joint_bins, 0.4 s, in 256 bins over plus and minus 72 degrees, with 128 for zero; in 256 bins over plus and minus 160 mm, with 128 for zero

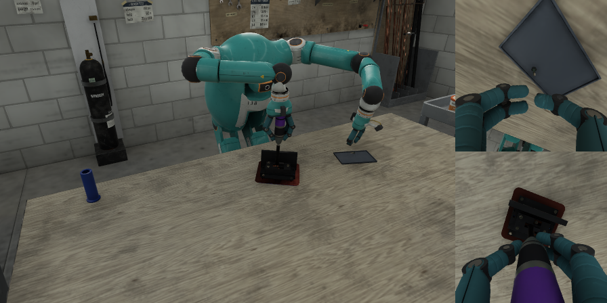R joints 109 58 -78 90 102 -88 -21, 531 -143 166, -5 4 -100, 21 98 3, 20, tips 0 -20 145, 12 15 146, -12 20 145. L joints 94 56 -76 76 -82 91 -23, 530 228 54, -26 -1 -96, 43 -90 -11, 7, tips 0 13 130, 12 -11 130, -12 -11 130. Torso joints 419. Base. Camera 1411 -722 664, -81 35 -47, 41 91 -3

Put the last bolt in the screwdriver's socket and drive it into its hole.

123 127 135 128 124 124 129 10 128 128 128 128 128 128 128 128 128 128 128 128 128 128 128 128 14 128 128 128 128 128 128 128 128 128 128 128 128 128
